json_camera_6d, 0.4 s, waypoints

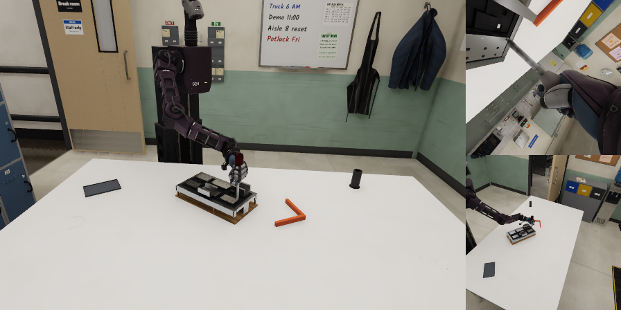R -3 93 1014, -42 47 -77, 90 34 -28, 0, tips 30 53 87, 16 29 60, 5 27 60, -7 24 57, -18 24 54. Base. Camera 671, 2 -91 -41
{"arm": {"position": [-0.003, 0.093, 1.014], "rotation": [-0.134, 0.810, 0.570, 0.896, 0.345, -0.279], "gripper": 0.000, "thumb": [0.030, 0.053, 0.087], "index": [0.016, 0.029, 0.060], "middle": [0.005, 0.027, 0.060], "ring": [-0.007, 0.024, 0.057], "little": [-0.018, 0.024, 0.054]}, "base": [0.000, 0.000, 0.000]}

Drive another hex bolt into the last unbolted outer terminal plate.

{"arm": {"position": [-0.004, 0.095, 1.014], "rotation": [-0.134, 0.806, 0.576, 0.897, 0.346, -0.276], "gripper": 0.000, "thumb": [0.029, 0.055, 0.085], "index": [0.017, 0.038, 0.045], "middle": [0.004, 0.037, 0.050], "ring": [-0.009, 0.035, 0.046], "little": [-0.018, 0.035, 0.039]}, "base": [0.000, 0.000, 0.000]}
